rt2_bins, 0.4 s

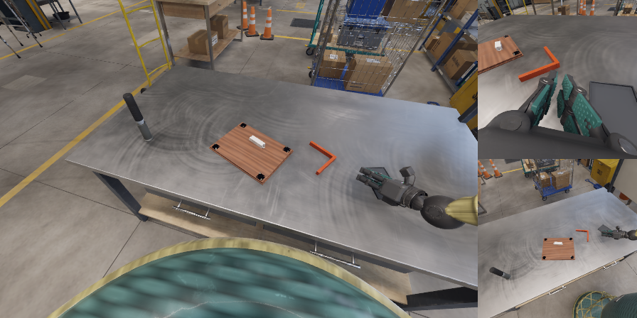R 619 -367 75, 76 45 -46, 30 -88 -37, 12. Camera 126 13 663, 63 12 -77, 19 -98 0

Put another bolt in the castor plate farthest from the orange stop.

0 117 71 119 73 108 180 228
